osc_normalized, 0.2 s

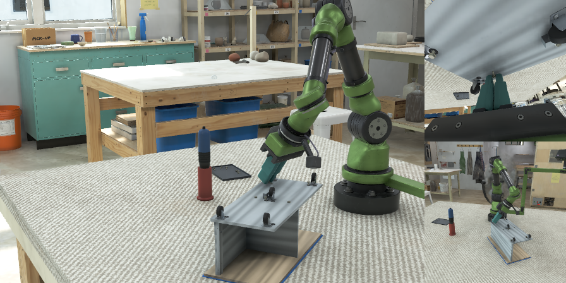R 345 42 143, 14 -54 -83, 97 24 0, 6. Camera 1087 1149 540, -46 -85 -23, -88 48 -2

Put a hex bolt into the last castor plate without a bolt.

[0.000, 0.000, -0.006, 0.000, 0.000, 0.000, 0.55]
